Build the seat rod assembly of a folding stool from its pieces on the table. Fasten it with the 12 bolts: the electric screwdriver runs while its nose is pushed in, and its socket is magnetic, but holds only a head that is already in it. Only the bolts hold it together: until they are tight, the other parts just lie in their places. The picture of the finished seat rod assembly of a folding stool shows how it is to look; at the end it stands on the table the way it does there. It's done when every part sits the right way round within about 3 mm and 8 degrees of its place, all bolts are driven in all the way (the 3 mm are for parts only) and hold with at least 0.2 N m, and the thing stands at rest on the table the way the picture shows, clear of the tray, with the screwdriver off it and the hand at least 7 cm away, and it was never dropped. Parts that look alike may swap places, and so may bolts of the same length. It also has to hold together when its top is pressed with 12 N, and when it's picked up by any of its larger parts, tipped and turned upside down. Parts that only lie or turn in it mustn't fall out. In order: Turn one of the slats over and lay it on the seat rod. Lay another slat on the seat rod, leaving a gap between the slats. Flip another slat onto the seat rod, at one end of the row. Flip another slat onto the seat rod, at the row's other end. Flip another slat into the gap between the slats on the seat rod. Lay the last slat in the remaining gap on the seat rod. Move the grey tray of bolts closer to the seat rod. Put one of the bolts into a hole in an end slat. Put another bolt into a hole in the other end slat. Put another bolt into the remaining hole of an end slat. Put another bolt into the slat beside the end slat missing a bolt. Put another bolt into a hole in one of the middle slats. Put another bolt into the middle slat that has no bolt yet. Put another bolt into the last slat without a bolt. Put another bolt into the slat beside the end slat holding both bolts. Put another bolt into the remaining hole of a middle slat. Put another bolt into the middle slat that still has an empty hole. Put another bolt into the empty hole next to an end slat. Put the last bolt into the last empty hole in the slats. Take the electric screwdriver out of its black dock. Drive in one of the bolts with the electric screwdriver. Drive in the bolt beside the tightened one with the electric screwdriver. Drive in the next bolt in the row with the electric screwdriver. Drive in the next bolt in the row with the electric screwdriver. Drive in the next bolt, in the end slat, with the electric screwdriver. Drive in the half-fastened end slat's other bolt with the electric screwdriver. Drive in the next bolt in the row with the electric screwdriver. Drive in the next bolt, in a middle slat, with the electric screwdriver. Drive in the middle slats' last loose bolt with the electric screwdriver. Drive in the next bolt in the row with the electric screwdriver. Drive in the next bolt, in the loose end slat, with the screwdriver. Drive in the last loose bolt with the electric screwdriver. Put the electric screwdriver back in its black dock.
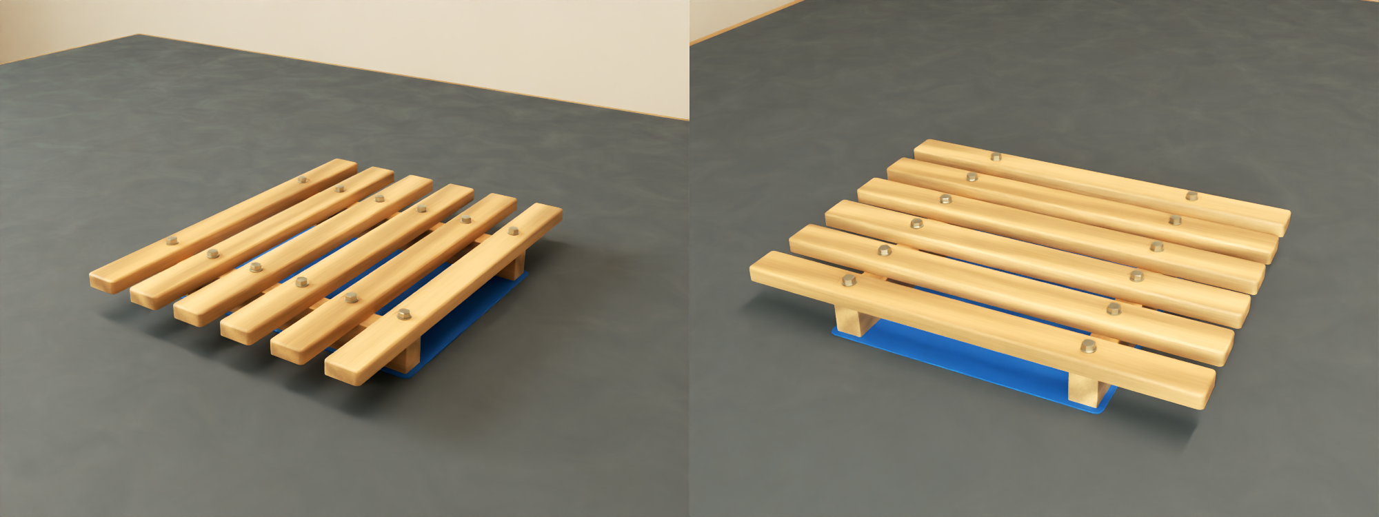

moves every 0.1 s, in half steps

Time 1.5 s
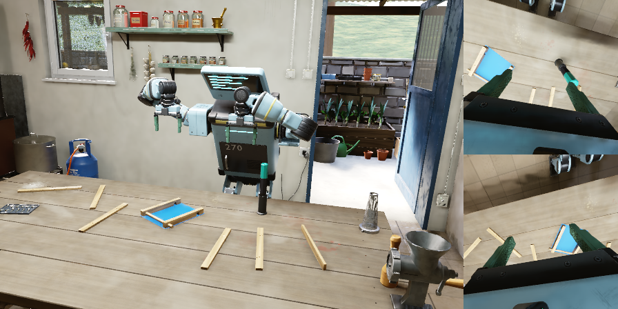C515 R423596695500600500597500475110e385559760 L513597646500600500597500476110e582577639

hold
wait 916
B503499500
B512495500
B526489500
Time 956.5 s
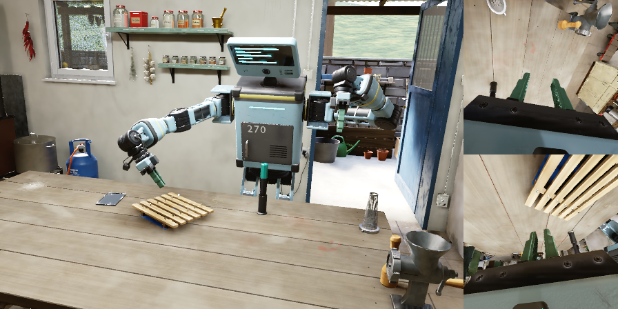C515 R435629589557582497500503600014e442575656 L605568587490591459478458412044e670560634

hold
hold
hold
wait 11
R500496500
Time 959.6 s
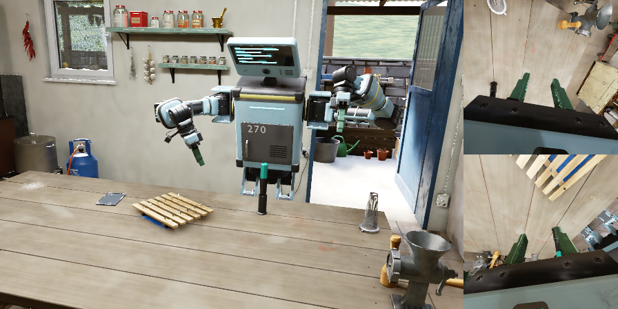C515 R474609604537593503473508596056e423568673 L605568587490591459478458412044e670560634

R584486536498482512500
R584488534498484512500
R584490532496484513500
R582490532496484513500
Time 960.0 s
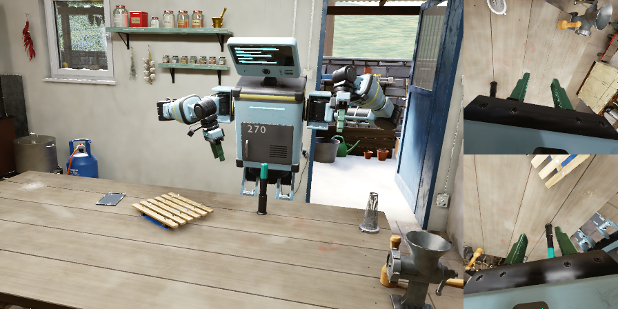C515 R493606612526596504460507591056e428565667 L605568587490591459478458412044e670560634

R584490536496484513500e537478464
R584492536496484513500
R584494536496484513500
R586496534496484513500
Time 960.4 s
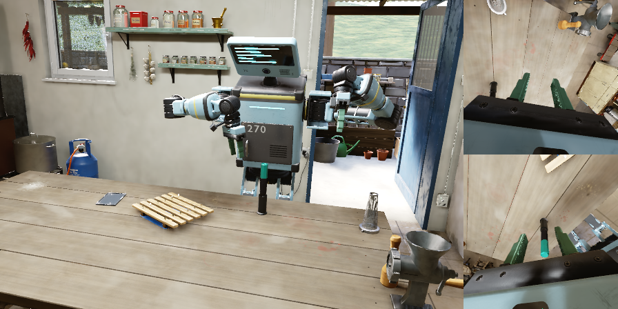C515 R511604620516599503449506586056e438560659 L605568587490591459478458412044e670560634

R584498534496484513500
R580502535498484512500
R576502533498486512500
R567504528496488511500
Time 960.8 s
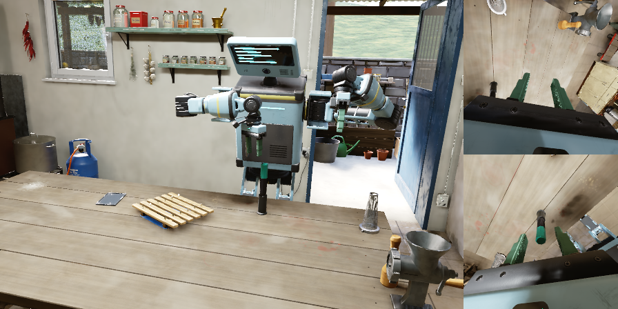C515 R529604627506600502438502579056e453557649 L605568587490591459478458412044e670560634

R558506524495488509500
R545504518499492506500
R530502510501494504500
R515502504
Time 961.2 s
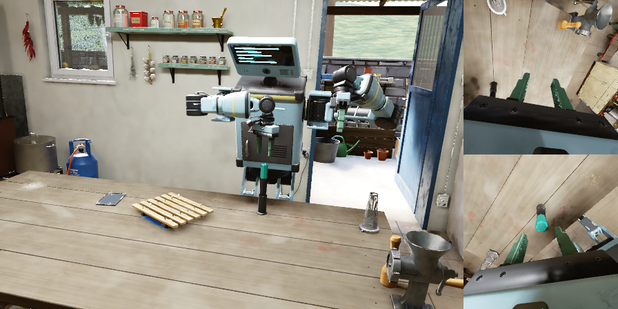C515 R540605631500600500433500574056e464555645 L605568587490591459478458412044e670560634

R504500501
hold
hold
hold
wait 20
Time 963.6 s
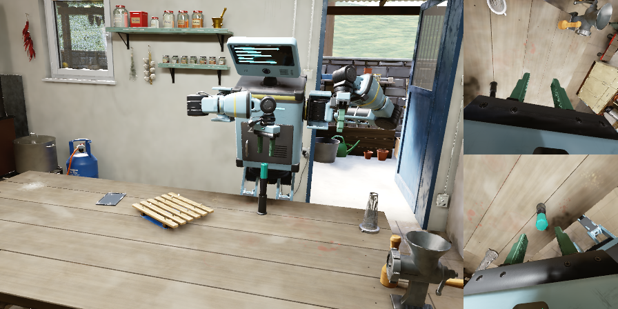C515 R540605631500600501433500574056e464555645 L605568587490591459478458412044e670560634

R500502500498498500490
R502506500500494500500
R500514500500488500500
R498526502500480498500
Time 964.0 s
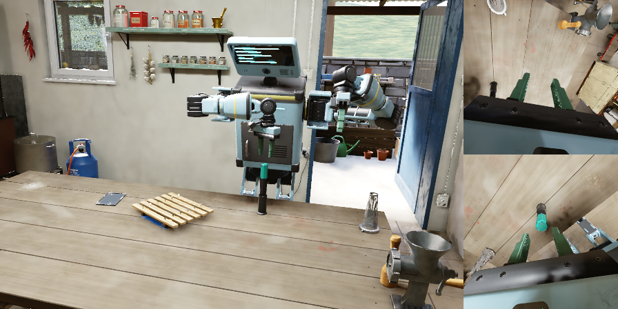C515 R540608631500600500428500569046e464556645 L605568587490591459478458412044e670560634

R496536503500476498500
R496546503502478498500
R498554502502484498500
R498560500500490498500
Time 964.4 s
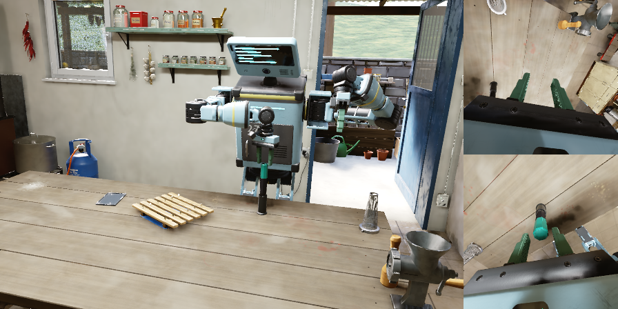C515 R540619632502600501418501558046e463563645 L605568587490591459478458412044e670560634

R498564498
R500562498e502526500
R500556500
R498546500
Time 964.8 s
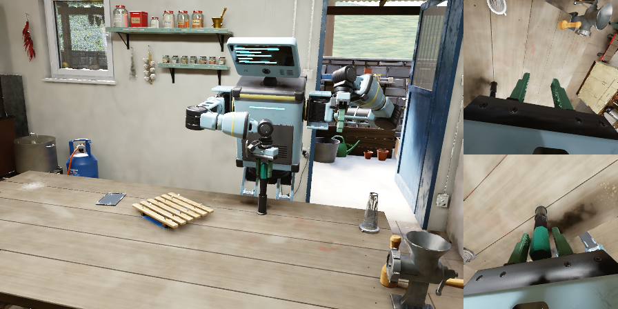C515 R539632632502600501418501557046e463569645 L605568587490591459478458412044e670560634

R498534500
R500520500
R502510500
hold
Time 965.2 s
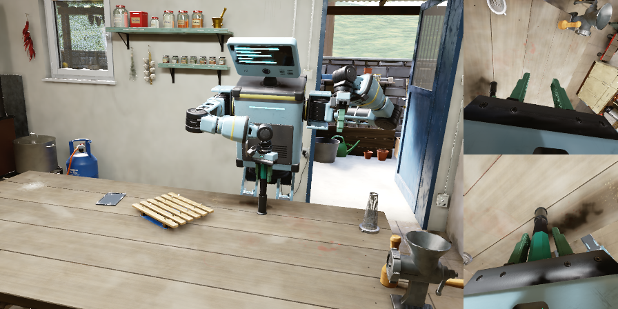C515 R539636632502600501418501557046e463572645 L605568587490591459478458412044e670560634

hold
R500500500500500500460
R500500500500500500460
R500500500500500500460
